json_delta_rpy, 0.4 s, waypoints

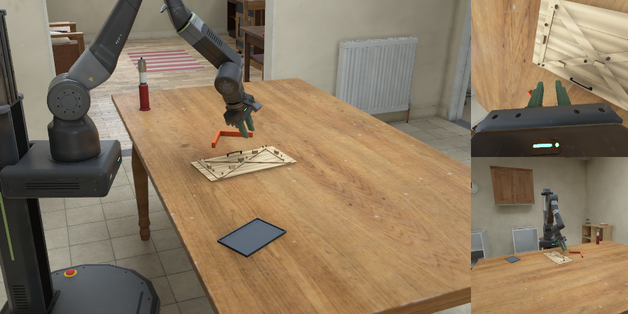R 588 150 844, 30 37 -88, -58 -66 -48, 24. Base. Camera 490 -1420 1420, 3 92 -39, 100 -3 0

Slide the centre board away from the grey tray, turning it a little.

{"arm": {"position": {"x": -16.7, "y": -6.2, "z": 3.5}, "rotation": {"roll": -14.3, "pitch": 2.0, "yaw": 23.7}}, "base": {"forward": 0.1, "left": -0.1, "turn_left": 0.0}}
